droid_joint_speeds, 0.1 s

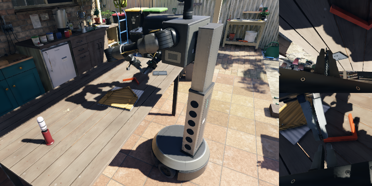R joints 57 37 -99 117 -14 -31 -113, 439 -25 106, 33 70 -64, 90 -43 0, 7. L joints 71 21 -90 93 -59 8 45, 451 5 128, -25 -54 -81, 91 -41 -1, 6. Torso joints 786. Base. Camera -474 1141 767, 56 -65 -51, -78 -63 -4

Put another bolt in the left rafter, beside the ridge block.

[-0.03, 0.01, 0.05, 0.42, -0.20, -1.21, 0.86, 0.92, -0.07, 0.41, 0.05, 0.45, -0.02, -0.43, 0.40, 1.00, 0.000, 0.000, 0.000, 0.00]
